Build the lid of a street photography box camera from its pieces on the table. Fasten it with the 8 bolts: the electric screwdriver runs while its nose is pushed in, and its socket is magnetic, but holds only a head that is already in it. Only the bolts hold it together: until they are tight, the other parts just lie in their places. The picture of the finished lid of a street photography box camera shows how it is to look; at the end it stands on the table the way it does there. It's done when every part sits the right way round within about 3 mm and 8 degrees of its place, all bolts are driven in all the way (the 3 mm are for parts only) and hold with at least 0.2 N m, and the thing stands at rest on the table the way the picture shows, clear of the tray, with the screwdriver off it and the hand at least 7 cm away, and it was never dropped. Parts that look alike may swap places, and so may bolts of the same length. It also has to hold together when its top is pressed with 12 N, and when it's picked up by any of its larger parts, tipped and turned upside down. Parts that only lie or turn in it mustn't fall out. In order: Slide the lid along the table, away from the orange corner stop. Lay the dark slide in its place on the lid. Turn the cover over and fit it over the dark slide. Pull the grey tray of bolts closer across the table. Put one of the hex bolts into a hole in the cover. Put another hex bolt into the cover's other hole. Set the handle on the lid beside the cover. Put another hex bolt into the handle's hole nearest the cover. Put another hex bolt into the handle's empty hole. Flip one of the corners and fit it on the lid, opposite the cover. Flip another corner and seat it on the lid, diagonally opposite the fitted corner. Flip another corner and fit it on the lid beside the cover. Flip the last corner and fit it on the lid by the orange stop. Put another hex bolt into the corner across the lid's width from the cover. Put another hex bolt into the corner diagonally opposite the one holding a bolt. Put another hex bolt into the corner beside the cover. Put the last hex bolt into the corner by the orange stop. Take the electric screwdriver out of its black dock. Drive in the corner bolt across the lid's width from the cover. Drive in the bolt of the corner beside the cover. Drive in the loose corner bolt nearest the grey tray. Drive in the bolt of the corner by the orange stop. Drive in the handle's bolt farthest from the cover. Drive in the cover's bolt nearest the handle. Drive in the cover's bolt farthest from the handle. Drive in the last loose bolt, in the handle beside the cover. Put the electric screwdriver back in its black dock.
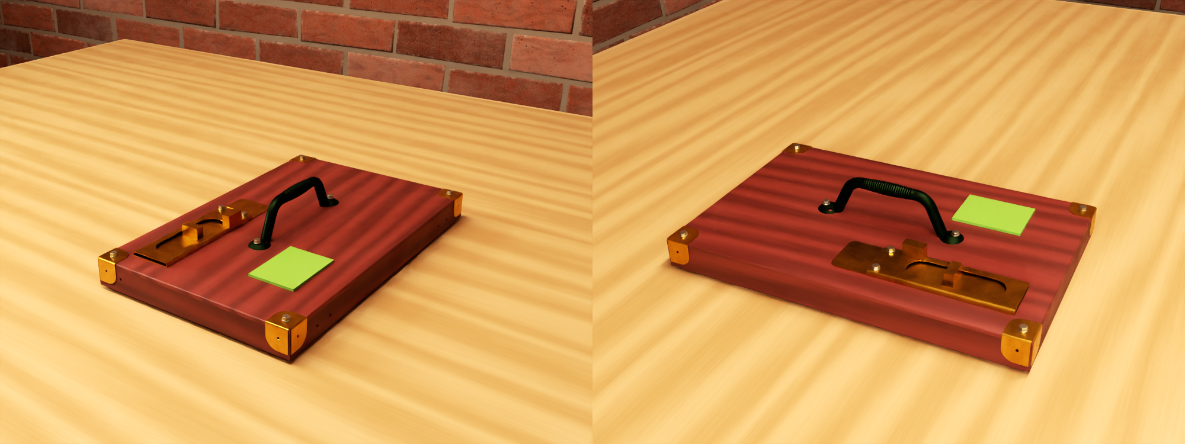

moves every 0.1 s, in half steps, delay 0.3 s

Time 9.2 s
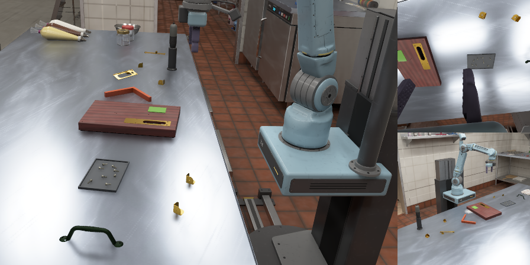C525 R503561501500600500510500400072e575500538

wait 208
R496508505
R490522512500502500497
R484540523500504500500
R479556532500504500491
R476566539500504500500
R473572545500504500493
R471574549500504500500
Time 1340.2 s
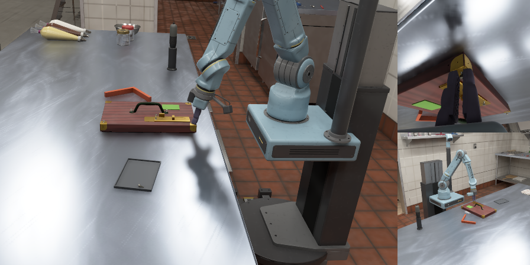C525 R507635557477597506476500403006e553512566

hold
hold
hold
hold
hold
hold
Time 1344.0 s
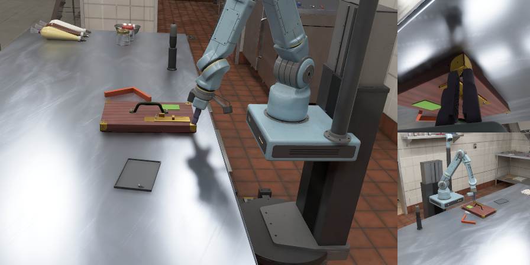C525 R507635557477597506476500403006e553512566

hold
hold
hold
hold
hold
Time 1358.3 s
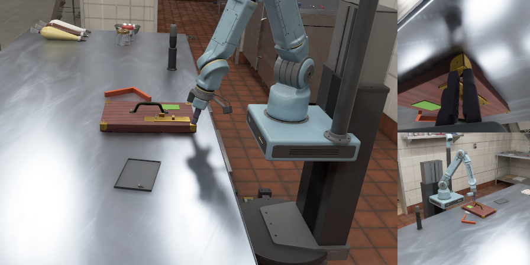C525 R507635557477597506477500403006e554512564

hold
hold
hold
hold
hold
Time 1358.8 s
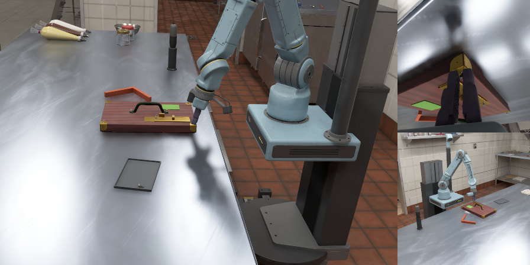C525 R507635557477597506477500403006e554512564

hold
hold
hold
hold
hold
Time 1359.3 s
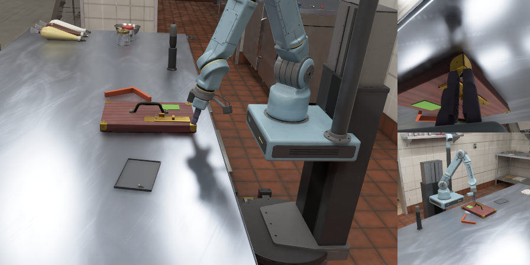C525 R507635557477597506477500403006e554512564

hold
hold
hold
hold
hold
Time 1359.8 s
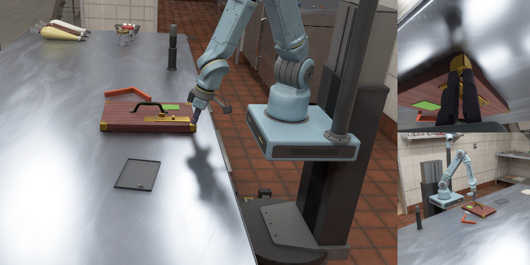C525 R507635557477597506477500403006e554512564

hold
hold
hold
hold
hold
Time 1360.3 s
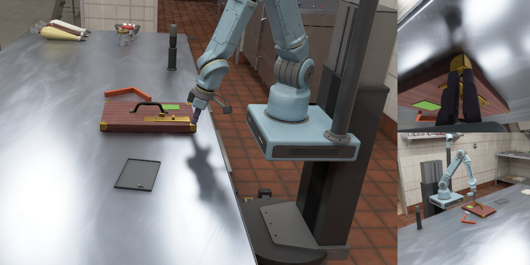C525 R507635557477597506477500403006e554512564

hold
hold
hold
R500500500500500500515
R500500500500500500508
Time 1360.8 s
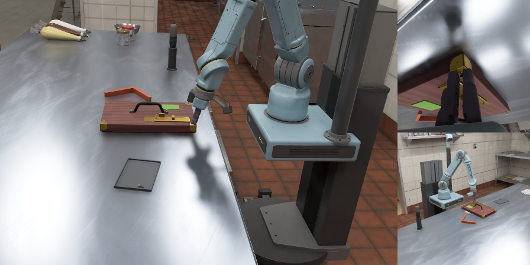C525 R507635557477597506477500403006e554512564

hold
hold
hold
R500500497
R499500494
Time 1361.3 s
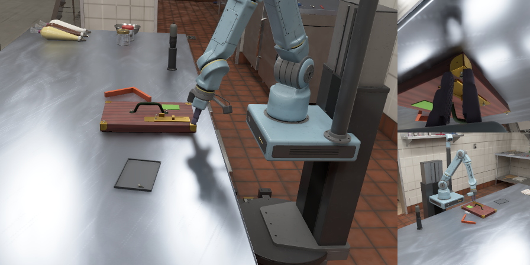C525 R507635557477597506477500403014e554512564

R498496496
R496492499
R498488499
R501490498
R503494500
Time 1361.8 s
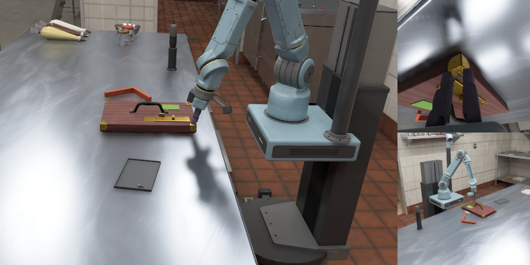C525 R507634556477597506477500403014e554512564

R500498500
hold
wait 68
R500496500
R502480501
R499466494
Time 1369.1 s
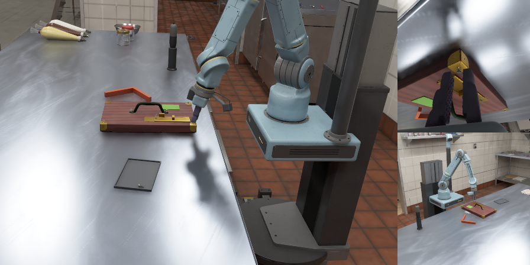C525 R507633556477597506477500403014e556511565

R488464467498494496500
R476470437498488493497
R467482417498488493500
R466494405498488493497
R463502403501490493500
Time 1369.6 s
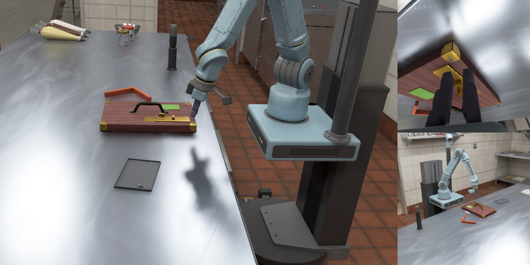C525 R505626551479598504480500402014e558509568

R464502404499490494500
R470506401498488493500
R468508399498490493500
R464508401499490494500
R463508403499490494503
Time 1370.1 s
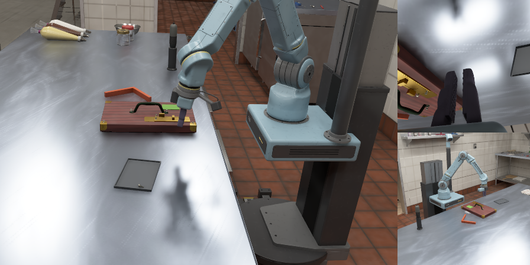C525 R496625525485599502490500400009e551516560

R464510404499490494503
R466512405499488494503
R464516404498488493495
R465518407498490493500
R472518418499492494500
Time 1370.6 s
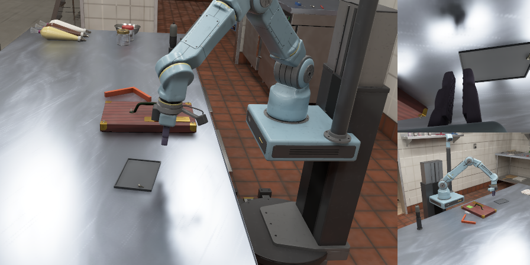C525 R486627498491600500500500400012e541530547

R475516426500492497500
R479516434500492497500
R482516449500494497500
R486516460498494496500
R485516465498494496500
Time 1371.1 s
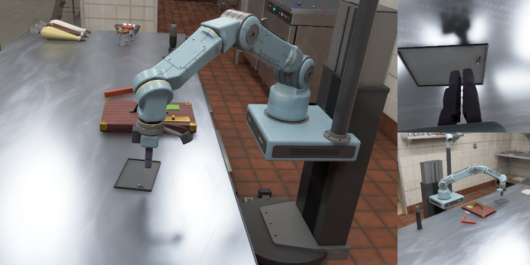C525 R478631476497600500509500400004e532553534

R488522470500496497500
R495530483
R499528494500498500500
hold
R500504500
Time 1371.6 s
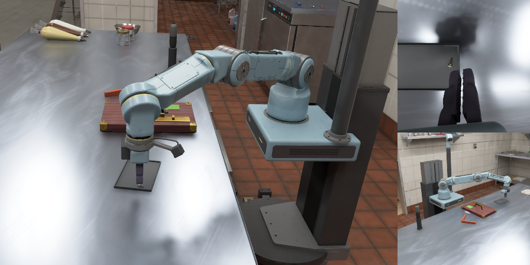C525 R474637466500600500514500401004e528577527

R500500500
hold
hold
hold
hold
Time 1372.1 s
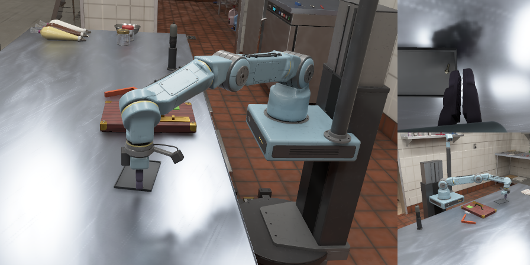C525 R474639465500600500515500401004e528580527

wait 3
R500504500
R500508500
R500508500
R500506500
R500506500
R502506501
R502504501
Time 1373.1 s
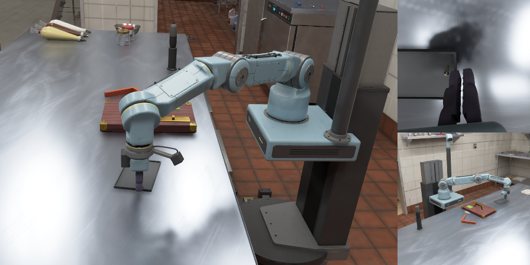C525 R474641465500600500515500401004e528581527

R500502500
R500504500
R500500500
hold
hold
